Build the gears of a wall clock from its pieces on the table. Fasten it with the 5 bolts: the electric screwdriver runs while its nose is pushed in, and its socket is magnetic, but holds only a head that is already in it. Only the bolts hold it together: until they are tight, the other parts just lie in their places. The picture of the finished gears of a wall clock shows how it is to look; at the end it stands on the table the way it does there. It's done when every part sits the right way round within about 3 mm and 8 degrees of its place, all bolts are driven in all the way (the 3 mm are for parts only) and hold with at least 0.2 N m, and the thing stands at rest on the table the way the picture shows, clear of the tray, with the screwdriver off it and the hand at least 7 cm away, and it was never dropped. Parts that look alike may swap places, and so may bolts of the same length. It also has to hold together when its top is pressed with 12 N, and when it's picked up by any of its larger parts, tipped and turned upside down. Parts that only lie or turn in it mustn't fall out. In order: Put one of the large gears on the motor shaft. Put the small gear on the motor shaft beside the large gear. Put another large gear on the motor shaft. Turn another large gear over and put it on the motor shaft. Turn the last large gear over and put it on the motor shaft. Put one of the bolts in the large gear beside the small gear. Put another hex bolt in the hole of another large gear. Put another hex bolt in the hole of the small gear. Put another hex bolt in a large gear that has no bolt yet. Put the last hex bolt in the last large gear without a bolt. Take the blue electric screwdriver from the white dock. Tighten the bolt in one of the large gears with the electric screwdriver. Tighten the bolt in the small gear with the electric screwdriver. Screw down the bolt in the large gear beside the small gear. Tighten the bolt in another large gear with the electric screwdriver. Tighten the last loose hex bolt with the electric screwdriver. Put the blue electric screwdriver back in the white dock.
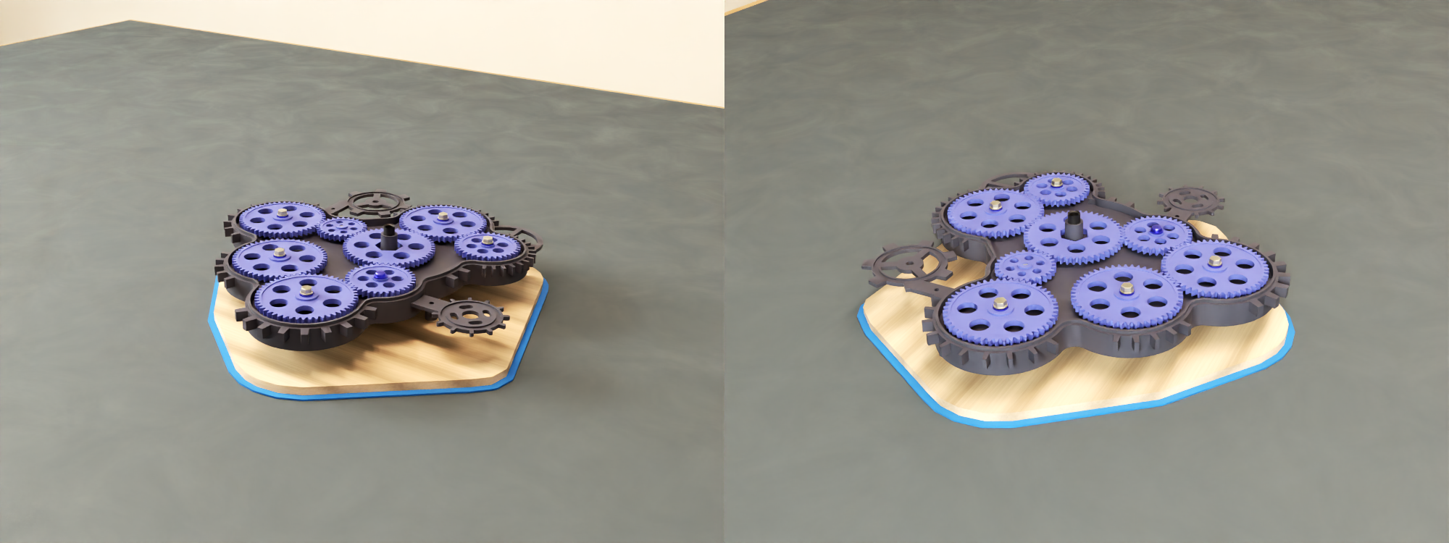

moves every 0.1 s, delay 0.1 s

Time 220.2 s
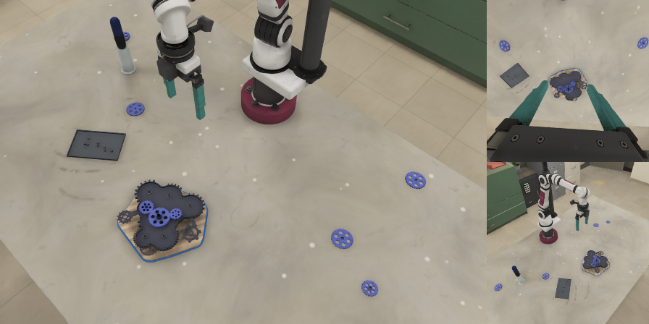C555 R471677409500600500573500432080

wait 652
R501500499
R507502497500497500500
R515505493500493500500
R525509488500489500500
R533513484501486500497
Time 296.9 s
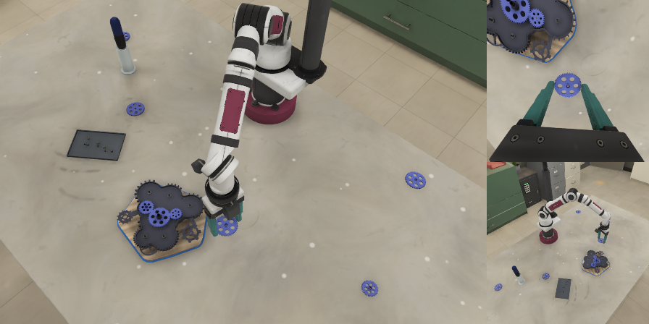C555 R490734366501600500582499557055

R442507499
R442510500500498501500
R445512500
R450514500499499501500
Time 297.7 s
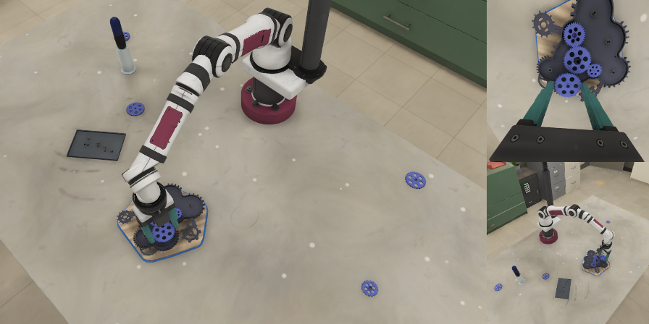C555 R454744366501600500580499560055

hold
R500500500
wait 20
R500502499500500499500
R501504498501501499500
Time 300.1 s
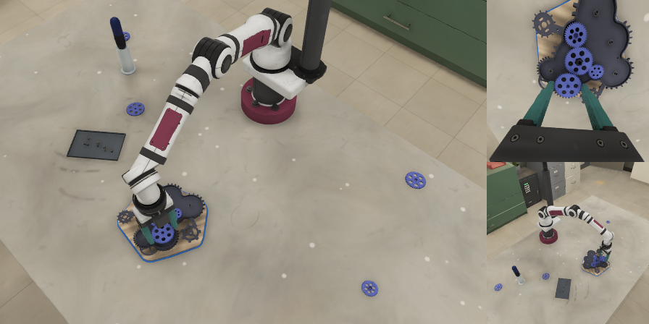C555 R454744366501600499580500560055

R501504498
R500503499
R500503500
R500503500
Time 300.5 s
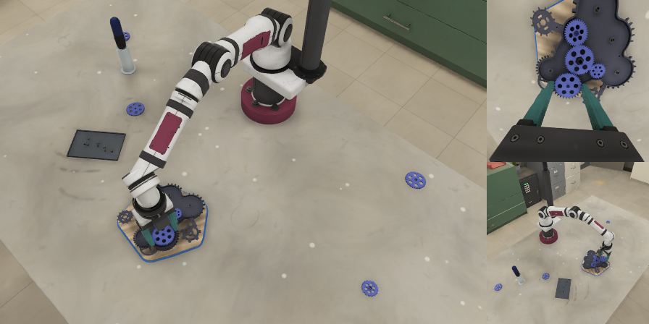C555 R454746365501600500581499559055

hold
hold
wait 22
R500500500500500500515
R500500500500500500508
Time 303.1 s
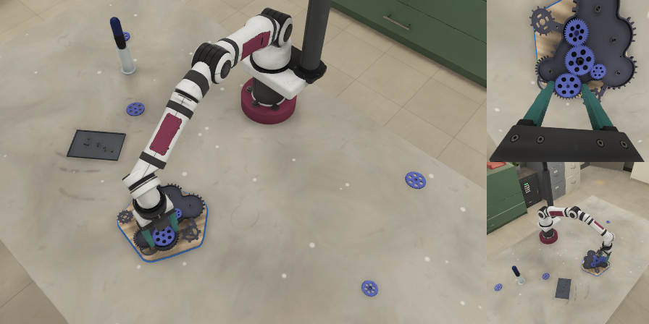C555 R454747365501600500581499559055

hold
hold
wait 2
R500499500
R499496500
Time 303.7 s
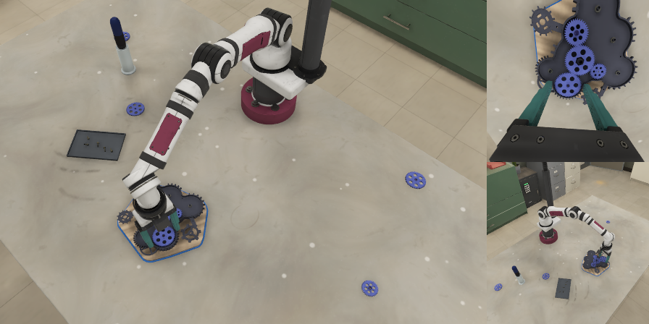C555 R454747365501600500581499559063

R499493500
R500492500
R500493500
R500496500
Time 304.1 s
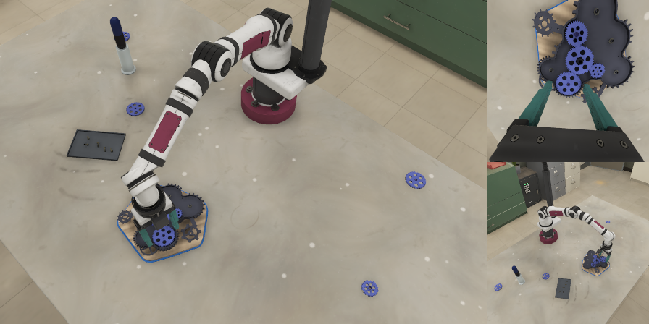C555 R454744365501600500580499559063

R500498500
hold
hold
hold
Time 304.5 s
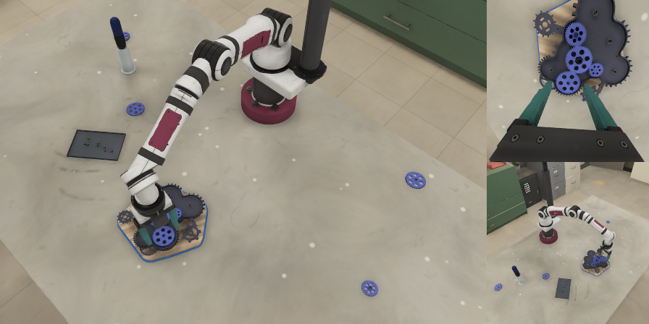C555 R454743365501600500581499559063

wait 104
R501498500
R504492499
R511487497500501500503
R525487493499504501500
R538488490498506502496
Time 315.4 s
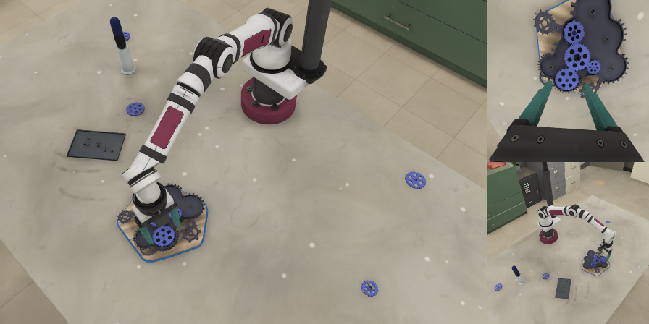C555 R456740365501600500581499559066

R549489488498507502500
R554489487498508502500
R556490486498508501497
R555491486498508501496
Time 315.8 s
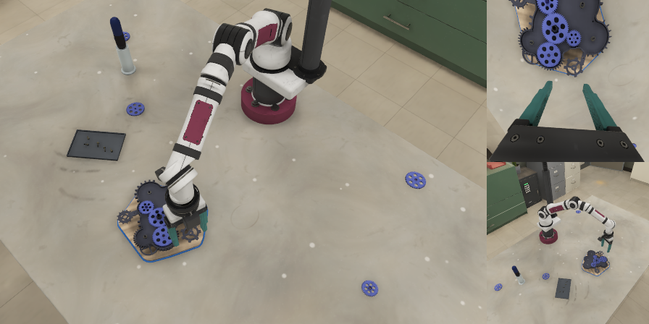C555 R474736360498600497586503551062

R554495487497508500500
R554499487497508500500
R554501487497508500500
R554501486496507500500
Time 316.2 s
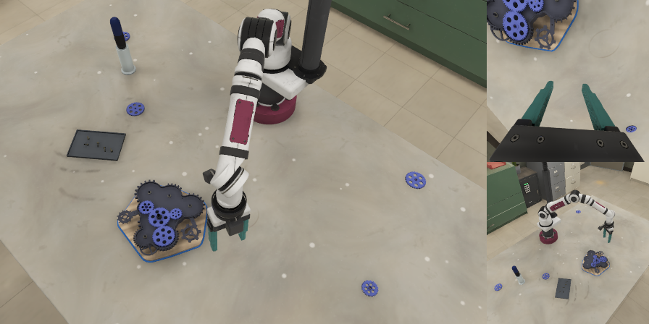C555 R497733354495600494591507540058

R554502487496507499500
R555503487496508498497
R555506487496508498507
R555508487496508498505
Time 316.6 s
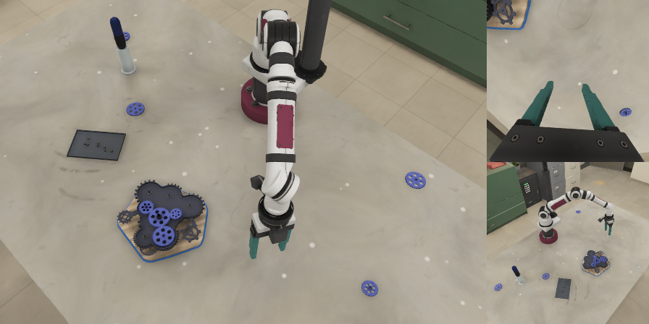C555 R519734349494599490595509529058

R555511487496508497500
R555512487495507497500
R555513486495507497500
R554515486496507497500
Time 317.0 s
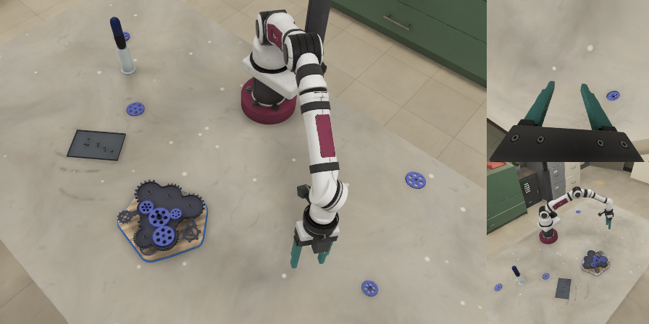C555 R539737344495599486598508519053

R554518486496507496500
R552519487495507495497
R547518488496507495507
R540515490497505496500
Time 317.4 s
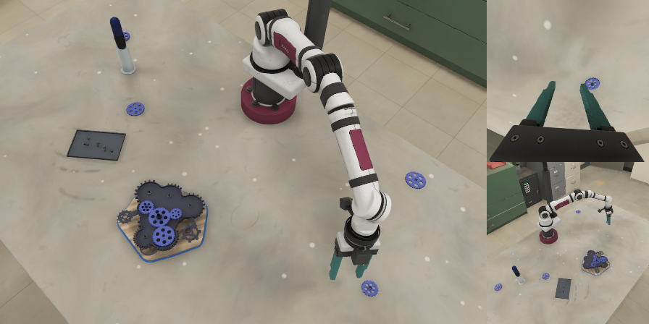C555 R563745338497598481600505507050

R530512492497504497500
R520508494
R510504496
hold
